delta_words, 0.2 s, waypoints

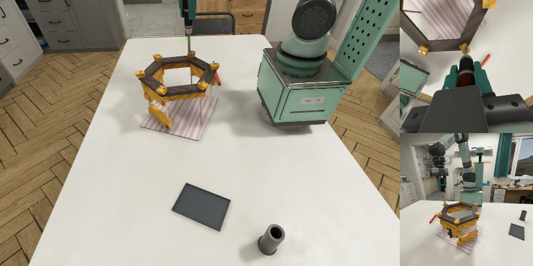R -45 236 830, -1 100 -1, -75 0 66, 30. Camera 584, -1 72 70, 100 1 0

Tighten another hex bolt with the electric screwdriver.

R up 1 ccw 1 tipright 1 close 30
